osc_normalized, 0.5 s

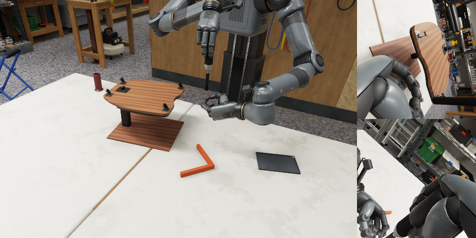R 480 158 1137, 9 6 -99, 92 39 11, 19, tips 10 28 123, 25 65 123, 6 63 124, -14 43 57. L 483 176 971, -50 -86 7, -71 46 54, 0, tips 17 -40 107, 24 -51 108, 6 -44 66, -13 -42 59. Base. Camera 1198 638 1406, -64 -55 -54, -66 75 2

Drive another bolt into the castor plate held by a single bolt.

[0.000, 0.000, 0.000, 0.000, 0.000, 0.000, 0.91, 0.000, 0.000, 0.000, 0.000, 0.000, 0.000, 0.000, 0.000, 0.000, 0.000, 0.000, 0.000, -0.016, -0.115, 0.023, 0.000, 0.000, 0.000, 1.00, 0.000, 0.000, 0.000, 0.000, 0.000, 0.000, 0.000, 0.000, 0.000, 0.000, 0.000, 0.000, 0.000, 0.000, 0.000]
